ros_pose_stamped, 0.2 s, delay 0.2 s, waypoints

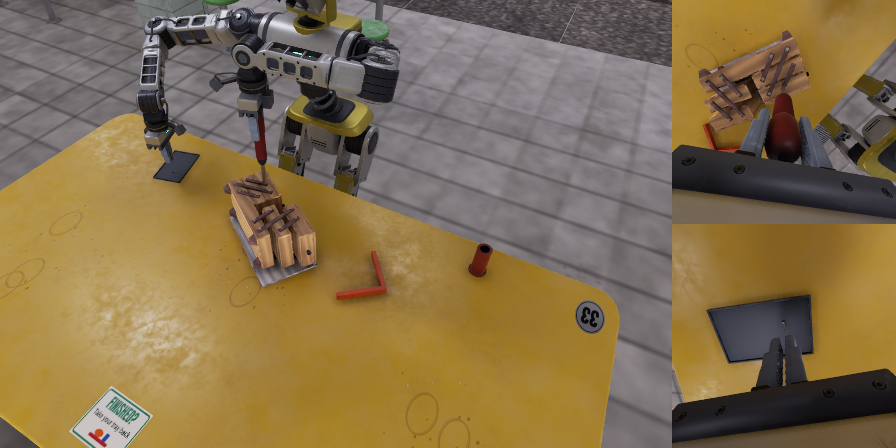R 365 -361 64, 0 0 -100, 95 31 0, 5. L 387 39 318, 2 -2 -100, -94 -34 -1, 34. Base. Camera 1148 668 1008, -60 -32 -73, -47 88 0
right_pose: {position: {x: 0.3650, y: -0.3610, z: 0.0642}, orientation: {x: 0.585, y: 0.811, z: -0.001, w: 0.000}}
right_gripper: {position: 0.0054}
left_pose: {position: {x: 0.3868, y: 0.0385, z: 0.3176}, orientation: {x: 0.819, y: -0.573, z: 0.016, w: 0.003}}
left_gripper: {position: 0.0343}
base: {forward: 0.0000, left: 0.0000, turn_left: 0.000}

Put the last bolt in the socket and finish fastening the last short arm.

right_pose: {position: {x: 0.3675, y: -0.3619, z: 0.0401}, orientation: {x: 0.581, y: 0.814, z: -0.001, w: 0.001}}
right_gripper: {position: 0.0077}
left_pose: {position: {x: 0.3865, y: 0.0394, z: 0.3186}, orientation: {x: 0.819, y: -0.574, z: 0.015, w: 0.004}}
left_gripper: {position: 0.0003}
base: {forward: -0.0002, left: 0.0000, turn_left: 0.000}
